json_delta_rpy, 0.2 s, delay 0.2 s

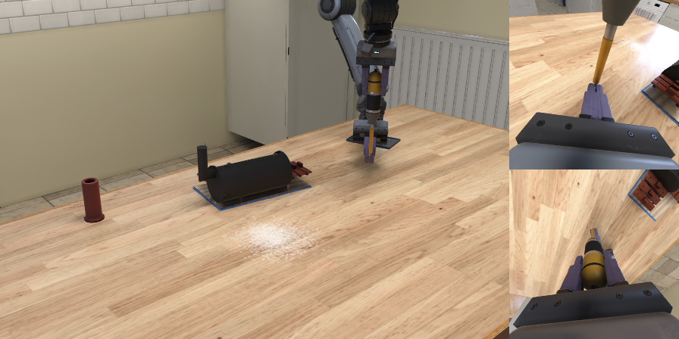R 477 6 256, -7 10 -99, -82 -58 0, 36. L 469 15 67, 59 -68 -43, -76 -65 0, 2. Base. Camera 1437 -1178 647, -72 59 -38, 64 77 -1

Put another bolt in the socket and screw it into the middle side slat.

{"right": {"position": {"x": -0.4, "y": 0.0, "z": -1.9}, "grip": 0.00}, "left": {"grip": 0.00}}
